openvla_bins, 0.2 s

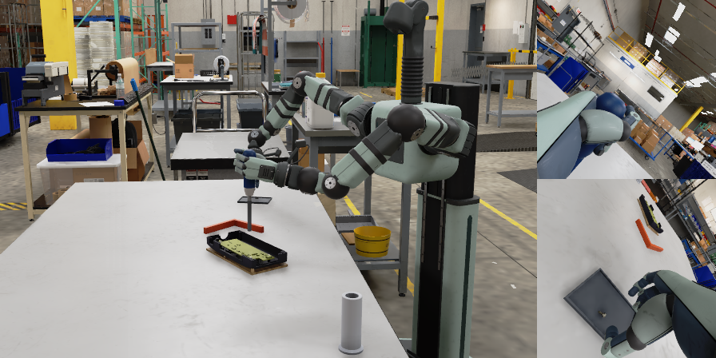R -48 38 2365, 0 98 19, -17 19 -97, 33, tips 13 7 94, 13 69 93, 5 37 62, -8 34 56. L -83 -58 1641, -71 -30 64, 68 -2 74, 0, tips 30 -55 86, 16 -29 64, 4 -27 62, -7 -24 58. Base. Camera 589, -1 -98 -22

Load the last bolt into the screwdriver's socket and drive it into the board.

128 129 130 126 120 127 64 129 133 129 129 123 128 128 128 128 128 128 128 128 128 128 128 128 128 0 128 128 128 128 128 128 128 128 128 128 128 128 128 128 128
